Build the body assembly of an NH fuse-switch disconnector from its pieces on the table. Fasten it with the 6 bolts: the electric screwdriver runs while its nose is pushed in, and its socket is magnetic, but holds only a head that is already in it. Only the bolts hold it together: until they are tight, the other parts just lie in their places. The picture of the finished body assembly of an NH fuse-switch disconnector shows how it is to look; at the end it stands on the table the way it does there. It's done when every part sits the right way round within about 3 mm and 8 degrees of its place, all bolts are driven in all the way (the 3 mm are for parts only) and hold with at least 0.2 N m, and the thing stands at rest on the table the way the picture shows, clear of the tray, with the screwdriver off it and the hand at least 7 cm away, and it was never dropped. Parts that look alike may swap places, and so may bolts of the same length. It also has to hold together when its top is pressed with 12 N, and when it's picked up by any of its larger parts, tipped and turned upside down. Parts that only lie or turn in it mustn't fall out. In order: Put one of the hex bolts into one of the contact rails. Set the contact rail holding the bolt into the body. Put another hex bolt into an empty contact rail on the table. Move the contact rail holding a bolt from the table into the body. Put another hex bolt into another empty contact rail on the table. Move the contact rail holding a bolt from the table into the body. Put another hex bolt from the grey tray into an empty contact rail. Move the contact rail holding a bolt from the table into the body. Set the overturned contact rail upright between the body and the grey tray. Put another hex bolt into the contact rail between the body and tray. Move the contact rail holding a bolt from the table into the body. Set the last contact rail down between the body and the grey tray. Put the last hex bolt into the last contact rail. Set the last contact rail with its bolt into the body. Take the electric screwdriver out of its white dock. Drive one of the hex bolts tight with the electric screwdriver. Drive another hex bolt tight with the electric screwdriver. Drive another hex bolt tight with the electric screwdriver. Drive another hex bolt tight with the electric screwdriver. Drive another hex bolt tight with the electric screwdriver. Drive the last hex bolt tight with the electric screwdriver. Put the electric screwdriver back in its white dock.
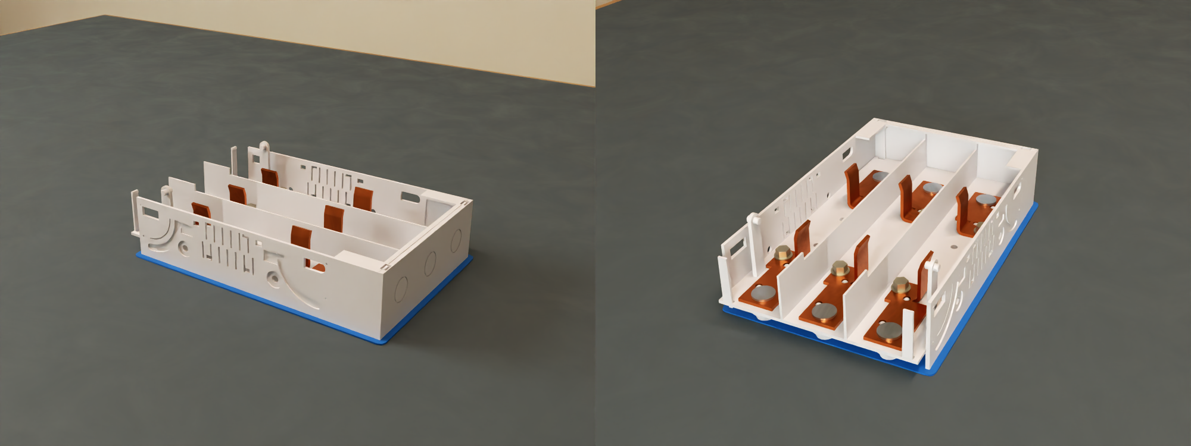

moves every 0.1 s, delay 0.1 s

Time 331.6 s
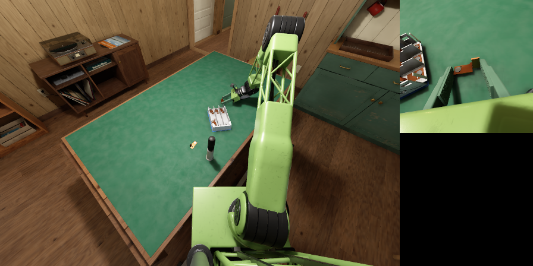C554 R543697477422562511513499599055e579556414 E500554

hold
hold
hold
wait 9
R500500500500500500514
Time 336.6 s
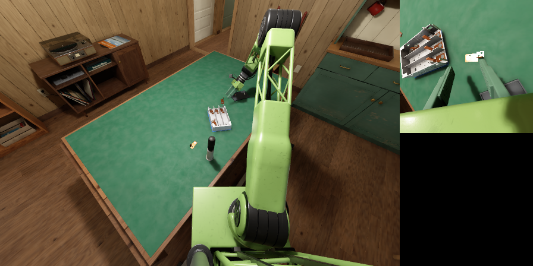C554 R553685474451580465489533594055e568554415 E500554

R514503500490484475500
R514502501493484474495
R514500501496484474500
R514500503498484474494
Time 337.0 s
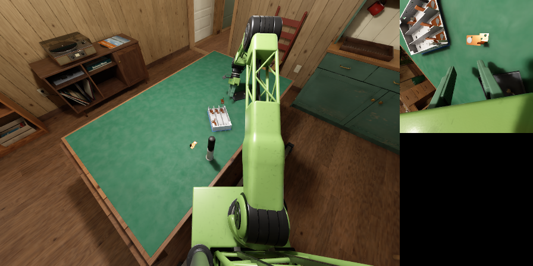C554 R559686475493585448484551585046e555558419 E500554

R515500505501484475500
R515500506504484476494
R514499507507483477500
R512500509509482479495
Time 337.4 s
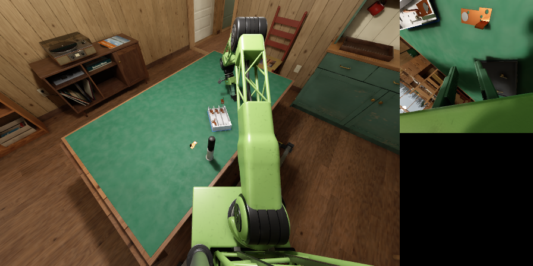C554 R566685478536581454484554583035e542557419 E500554

R511501511511481481500
R510502511513481483494
R509503511514480486500
R508504511515480489494
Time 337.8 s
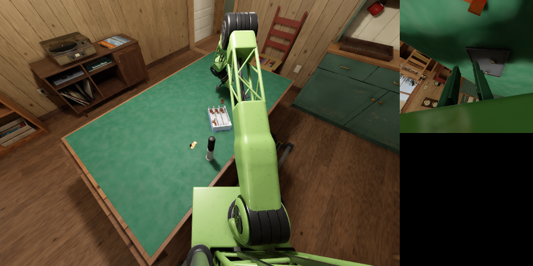C554 R571685483566573482474544586026e533552416 E500554

R506505511515481492500
R505505510514481494500
R504504509513482496500
R502504509512483498500
